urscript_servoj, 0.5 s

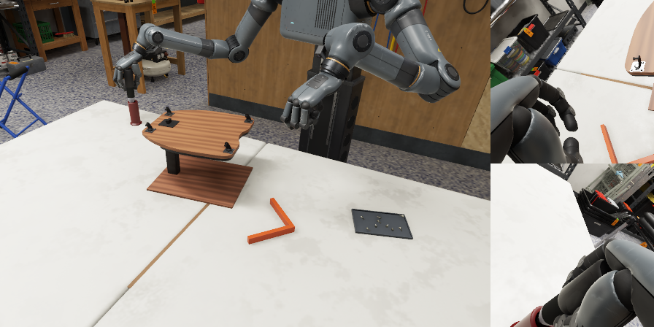R joints 1 27 26 95 28 -66 -3, 509 -567 920, 7 0 -100, 95 -30 7, 25, tips 17 23 123, 25 65 125, 6 65 124, -13 42 57. L joints 14 49 -12 122 43 -79 21, 558 263 1041, 1 0 -100, -96 27 0, 0, tips 17 -35 107, 25 -58 109, 6 -44 75, -13 -40 67. Torso joints 741. Base. Camera 1197 638 1406, -64 -55 -54, -66 75 2
servoj([0.0247, 0.4685, 0.4480, 1.6615, 0.4867, -1.1558, -0.0505]) # right
rq_move(188) # right
set_thumb([0.017, 0.023, 0.123]) # right
set_index([0.025, 0.065, 0.125]) # right
set_middle([0.006, 0.065, 0.124]) # right
set_ring([-0.013, 0.042, 0.057]) # right
servoj([0.2365, 0.8470, -0.2042, 2.1252, 0.7426, -1.3726, 0.3660]) # left
rq_move(255) # left
set_thumb([0.017, -0.035, 0.107]) # left
set_index([0.025, -0.058, 0.109]) # left
set_middle([0.006, -0.044, 0.075]) # left
set_ring([-0.013, -0.040, 0.067]) # left
set_torso([0.741])
set_base([0.000, 0.000, 0.0000])

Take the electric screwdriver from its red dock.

servoj([0.0254, 0.4688, 0.4476, 1.6594, 0.4872, -1.1553, -0.0504]) # right
rq_move(186) # right
set_thumb([0.017, 0.024, 0.123]) # right
set_index([0.025, 0.066, 0.125]) # right
set_middle([0.006, 0.066, 0.125]) # right
set_ring([-0.013, 0.041, 0.062]) # right
servoj([0.2374, 0.8469, -0.2044, 2.1249, 0.7427, -1.3731, 0.3661]) # left
set_index([0.025, -0.057, 0.109]) # left
set_middle([0.006, -0.044, 0.074]) # left
set_ring([-0.013, -0.041, 0.067]) # left
set_base([0.000, 0.000, 0.0004])
